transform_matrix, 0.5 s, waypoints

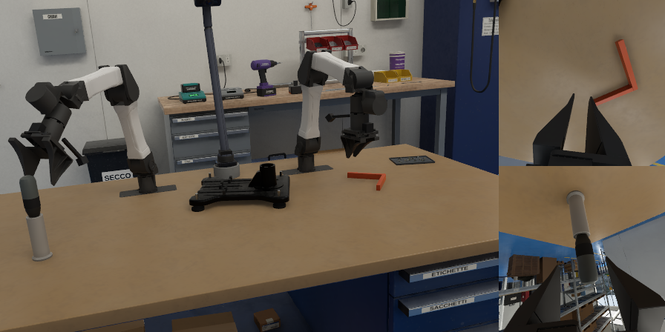R 468 -557 948, 63 -39 -67, 53 85 0, 75. L 326 359 875, 1 0 -100, -22 98 0, 24. Camera 1686 -300 1251, -94 22 -26, 24 97 -6
right matrix: -0.572 0.529 0.627 0.468 0.358 0.848 -0.390 -0.557 -0.738 0.002 -0.675 0.948; gripper: 0.075
left matrix: -0.976 -0.216 0.007 0.326 -0.216 0.976 0.003 0.359 -0.007 0.002 -1.000 0.875; gripper: 0.024

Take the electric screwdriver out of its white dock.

right matrix: -0.568 0.523 0.635 0.517 0.351 0.852 -0.388 -0.583 -0.744 0.002 -0.668 0.940
